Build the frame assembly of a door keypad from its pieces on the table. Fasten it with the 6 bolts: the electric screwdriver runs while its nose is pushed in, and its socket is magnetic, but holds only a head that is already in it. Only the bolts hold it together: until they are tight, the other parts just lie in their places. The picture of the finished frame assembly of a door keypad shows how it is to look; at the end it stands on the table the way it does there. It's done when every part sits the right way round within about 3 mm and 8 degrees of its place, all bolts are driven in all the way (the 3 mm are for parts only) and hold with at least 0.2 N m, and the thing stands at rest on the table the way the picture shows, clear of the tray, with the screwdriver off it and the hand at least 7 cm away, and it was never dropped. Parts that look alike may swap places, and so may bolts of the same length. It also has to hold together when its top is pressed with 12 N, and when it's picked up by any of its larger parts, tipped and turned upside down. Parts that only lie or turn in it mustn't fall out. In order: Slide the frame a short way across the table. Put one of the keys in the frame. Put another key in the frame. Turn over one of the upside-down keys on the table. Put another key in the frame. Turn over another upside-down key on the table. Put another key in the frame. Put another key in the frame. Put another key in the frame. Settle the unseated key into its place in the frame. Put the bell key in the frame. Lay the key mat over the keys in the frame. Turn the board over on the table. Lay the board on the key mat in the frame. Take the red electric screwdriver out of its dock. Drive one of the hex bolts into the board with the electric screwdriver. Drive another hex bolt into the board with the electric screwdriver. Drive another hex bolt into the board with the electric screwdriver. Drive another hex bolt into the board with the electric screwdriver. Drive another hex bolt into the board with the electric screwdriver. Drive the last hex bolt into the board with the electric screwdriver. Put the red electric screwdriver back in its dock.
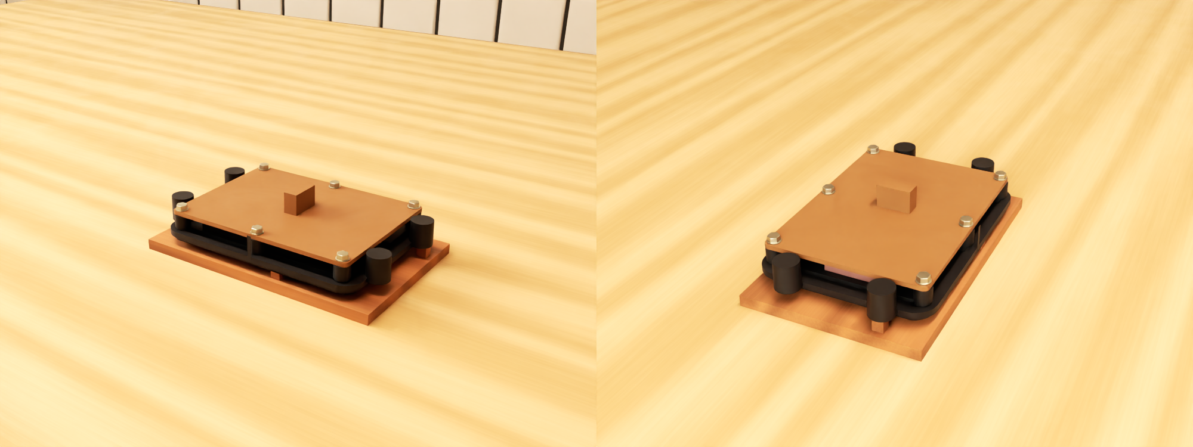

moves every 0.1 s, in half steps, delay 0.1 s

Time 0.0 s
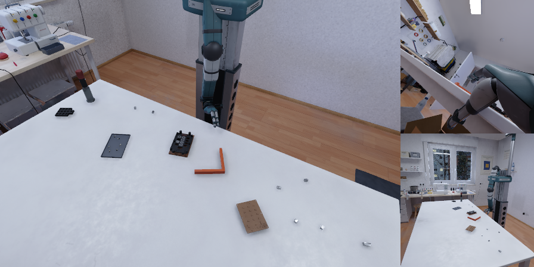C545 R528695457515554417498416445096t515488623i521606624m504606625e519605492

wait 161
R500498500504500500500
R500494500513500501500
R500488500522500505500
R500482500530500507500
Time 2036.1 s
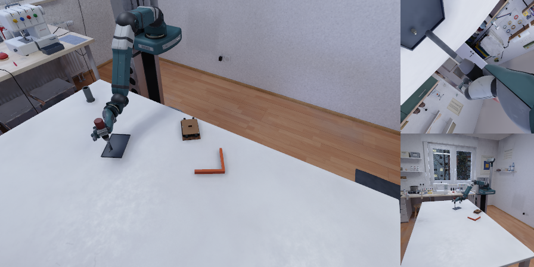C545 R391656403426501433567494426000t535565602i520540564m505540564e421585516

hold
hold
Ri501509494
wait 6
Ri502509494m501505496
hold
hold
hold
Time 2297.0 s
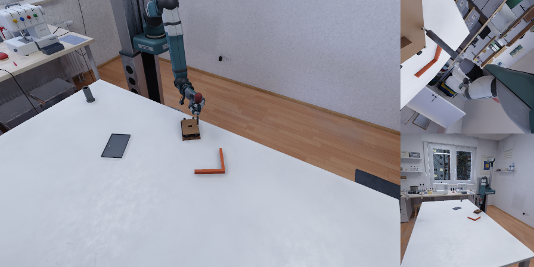C545 R498652437477501403597493477000t535565602i520540565m505540564e468568526

hold
hold
hold
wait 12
Rm500506495
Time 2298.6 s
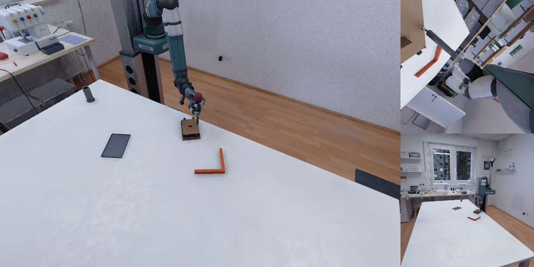C545 R498652437477501403597493477000t535565602i520540565m505540564e468568526

R500500500
R500498500
R498494501
R497492503
hold
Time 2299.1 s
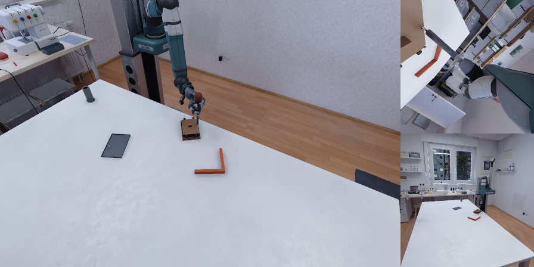C545 R497652437477501403597493477000t535565602i520540565m505540564e468567527

hold
R500498500
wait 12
Ri500509493
hold
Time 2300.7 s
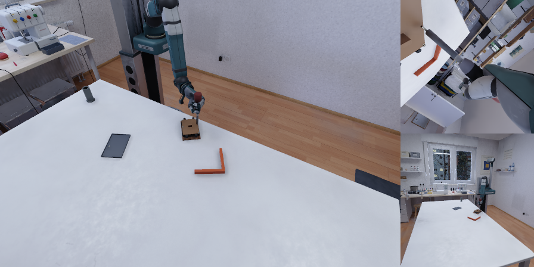C545 R497651437477500403597493477000t535565602i520540565m505540564e467567527

hold
hold
hold
Ri502509494
Rm501506496
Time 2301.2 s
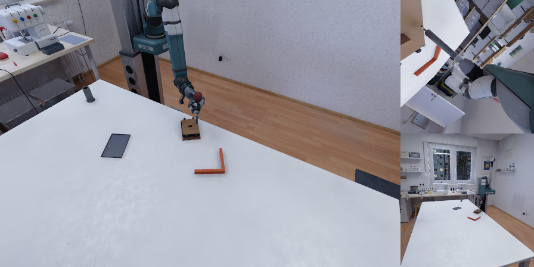C545 R497651437477500403597493477000t535565602i519540564m505540563e467567527

hold
hold
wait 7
R502500499m500506496
R504502499
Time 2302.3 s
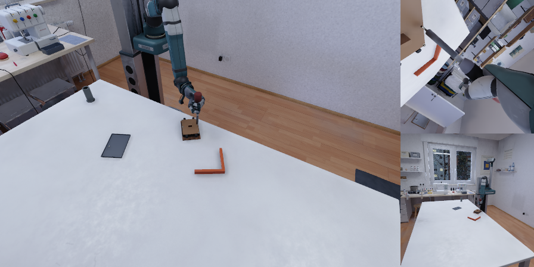C545 R497651437477500403597493477000t535565602i520540564m506540564e467567527

R504502499
R504500499
R503500501
R499500504
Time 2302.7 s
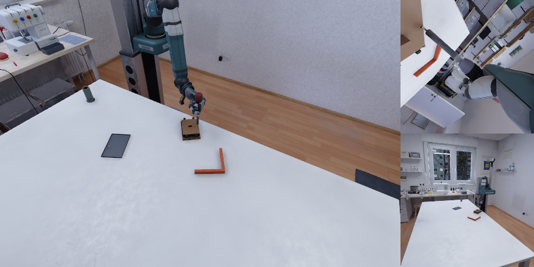C545 R498651437477500403597493477000t535565602i520540564m506540564e468567527

R498498505
R497498503
hold
R498500501
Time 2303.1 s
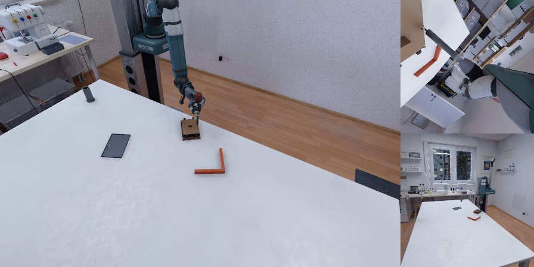C545 R498651438477500403597493477000t535565602i520540564m506540564e468567527

hold
R497498499i502509494
R499498496m499506496
hold
R501500497
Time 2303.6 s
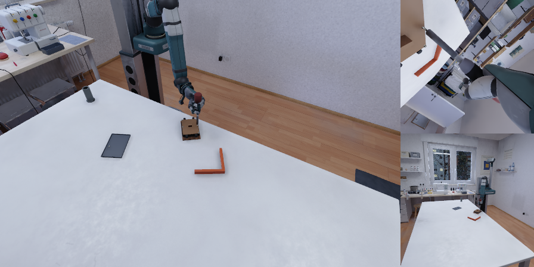C545 R497651437477500403597493477000t535565602i521540565m505540564e468567527

R502498499i501509494
R502498499m500506495
R503498501
hold
R501500504m501506495
